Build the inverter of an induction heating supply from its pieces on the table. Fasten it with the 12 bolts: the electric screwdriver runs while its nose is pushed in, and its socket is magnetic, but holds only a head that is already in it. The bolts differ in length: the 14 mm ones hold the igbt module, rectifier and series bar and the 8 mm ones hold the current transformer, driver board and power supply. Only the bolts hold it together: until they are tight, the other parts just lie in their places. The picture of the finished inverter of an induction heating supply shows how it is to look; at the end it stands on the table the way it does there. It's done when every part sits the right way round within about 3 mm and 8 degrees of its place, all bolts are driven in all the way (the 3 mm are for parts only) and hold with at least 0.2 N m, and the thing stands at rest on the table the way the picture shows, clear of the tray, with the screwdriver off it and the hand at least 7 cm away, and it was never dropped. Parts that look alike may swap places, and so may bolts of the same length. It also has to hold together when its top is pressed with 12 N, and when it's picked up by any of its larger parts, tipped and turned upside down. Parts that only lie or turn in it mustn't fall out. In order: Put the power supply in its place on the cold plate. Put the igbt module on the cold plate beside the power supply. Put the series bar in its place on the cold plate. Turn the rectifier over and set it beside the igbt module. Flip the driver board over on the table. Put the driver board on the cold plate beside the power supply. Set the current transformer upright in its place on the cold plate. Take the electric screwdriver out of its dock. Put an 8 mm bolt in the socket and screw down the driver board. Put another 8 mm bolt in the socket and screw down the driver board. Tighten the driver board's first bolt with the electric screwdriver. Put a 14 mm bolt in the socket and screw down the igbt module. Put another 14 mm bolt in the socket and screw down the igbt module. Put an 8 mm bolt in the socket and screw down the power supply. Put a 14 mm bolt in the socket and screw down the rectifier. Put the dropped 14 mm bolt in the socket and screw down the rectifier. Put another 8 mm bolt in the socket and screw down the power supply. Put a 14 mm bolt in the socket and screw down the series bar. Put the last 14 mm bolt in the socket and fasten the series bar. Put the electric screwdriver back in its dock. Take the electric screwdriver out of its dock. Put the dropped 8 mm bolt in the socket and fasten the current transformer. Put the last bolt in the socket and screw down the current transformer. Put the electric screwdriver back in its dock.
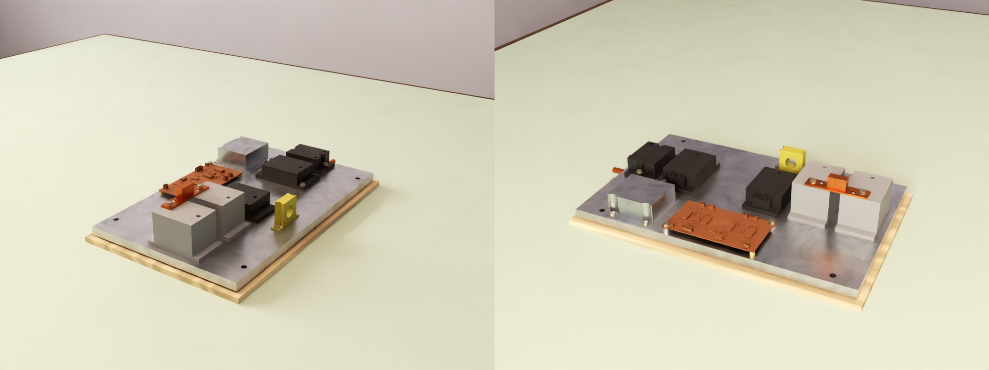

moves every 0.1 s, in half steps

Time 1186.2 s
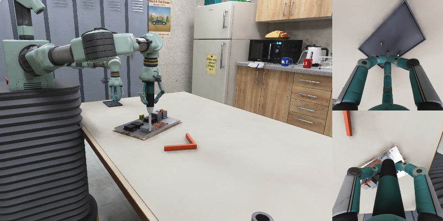C516 R483565511497600505401496513026t500478645i523512646m490509644e448507448 L418598656500600500471500596008t500512647i510494647m490494647e350538676

hold
hold
hold
hold
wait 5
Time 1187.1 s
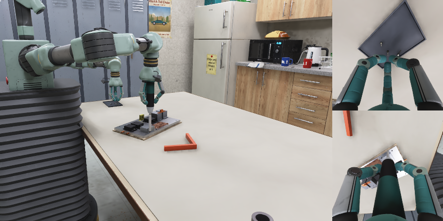C516 R483565511497600505401496513026t500478645i523512646m490509644e448507448 L418598656500600500471500596008t500512647i510494647m490494647e350538676

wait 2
Rt501530482
Rt501530482
Rt501530482
Rt501530482
Rt501530482
Rt501530482
Rt501530482m526479477
Rt501530482
Rt501530482
Rt501530482
Rt501530482
Rt501530482
Rt501530482
Rt501530482
Rt501530482
Rt501530482
R496496502t501530482 L498500499
R495496504t501530482 L500504500
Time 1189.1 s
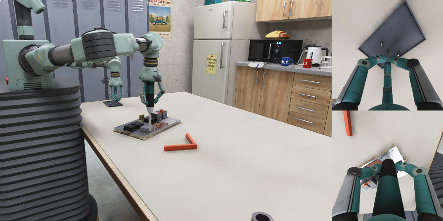C516 R483565511497600505401496513026t500478645i523512646m490509644e448507448 L418598656500600500471500596008t500512647i510494647m490494647e350538676

R494498505t501530482 L500512500500498500500
R493498507t501530482 L502518501
R493498507t501530482 L502524501
R493498507t501530482 L500524500
